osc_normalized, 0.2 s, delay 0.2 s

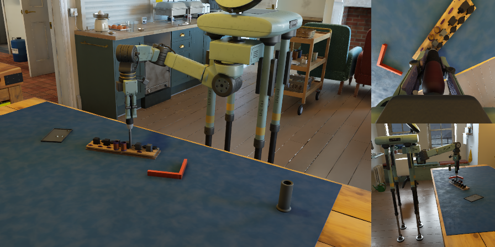R 603 -260 183, -2 0 -100, -56 -83 1, 30. Base. Camera 1696 678 707, -79 -48 -37, -53 85 2

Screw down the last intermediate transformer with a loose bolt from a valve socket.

[0.000, 0.000, -0.015, 0.000, 0.000, 0.000, 0.99, 0.000, 0.000, 0.000]
